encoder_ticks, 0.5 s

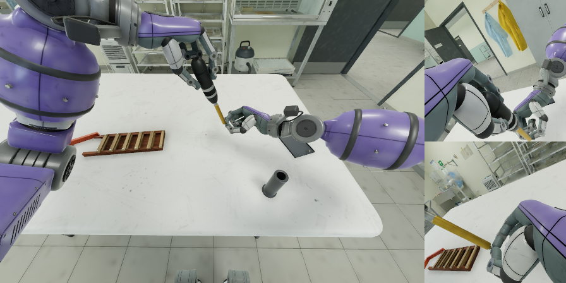R joints 109 59 -101 113 115 -3 36, 511 -38 922, -12 91 -40, 99 13 -2, 0, tips 17 39 106, 19 52 108, 6 44 69, -10 41 62. L joints 89 30 -25 117 80 -80 5, 486 17 1091, 12 -41 -90, -44 79 -42, 22, tips 15 -25 124, 24 -62 125, 6 -61 126, -10 -43 56. Torso joints 361. Base. Head 0 50. Camera 183 0 1236, 64 0 -77, 0 -100 0
3286,2721,903,3330,3357,2017,2459,0,17,39,106,19,52,108,6,44,69,-10,41,62,3058,2388,1765,3377,2956,1137,2099,22,15,-25,124,24,-62,125,6,-61,126,-10,-43,56,361,0,0,2048,2048,2617

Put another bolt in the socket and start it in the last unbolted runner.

3273,2724,917,3328,3357,2011,2453,0,17,40,106,19,51,107,6,44,70,-10,41,62,3059,2388,1765,3377,2957,1137,2100,7,17,-47,118,23,-53,122,6,-50,120,-10,-43,56,361,0,0,2048,2048,2617
